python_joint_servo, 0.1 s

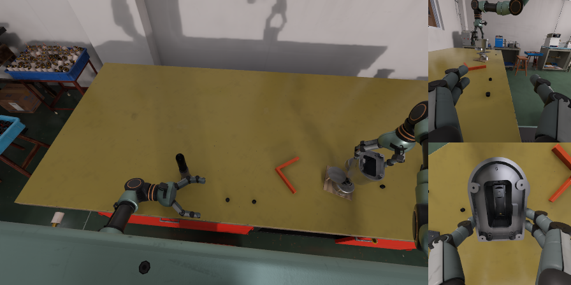R joints 28 39 63 34 -99 -87, 506 -545 195, -4 2 -100, 34 94 0, 79, tips 0 -48 146, 12 48 146, -12 48 146. L joints -8 10 71 99 -93 -27, 322 81 138, 0 -100 0, -100 0 0, 108, tips 0 63 146, 12 -62 147, -12 -62 147. Torso joints 836. Base. Camera 122 6 824, 54 5 -84, 10 -100 0
right.servo_j([0.496, 0.683, 1.093, 0.592, -1.720, -1.520])
right.gripper.move(0.079)
right.move_thumb(0.000, -0.048, 0.146)
right.move_index(0.012, 0.048, 0.146)
right.move_middle(-0.012, 0.048, 0.146)
left.servo_j([-0.141, 0.172, 1.231, 1.732, -1.632, -0.477])
left.gripper.move(0.108)
left.move_thumb(0.000, 0.063, 0.146)
left.move_index(0.012, -0.062, 0.147)
left.move_middle(-0.012, -0.062, 0.147)
torso.move(0.836)
base.move(0.000, 0.000, 0.000)

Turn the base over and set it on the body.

right.servo_j([0.497, 0.681, 1.087, 0.592, -1.716, -1.523])
right.gripper.move(0.080)
right.move_thumb(0.000, -0.050, 0.146)
right.move_index(0.012, 0.050, 0.146)
right.move_middle(-0.012, 0.050, 0.146)
left.gripper.move(0.109)
left.move_thumb(0.000, 0.064, 0.145)
left.move_index(0.012, -0.063, 0.147)
left.move_middle(-0.012, -0.063, 0.147)
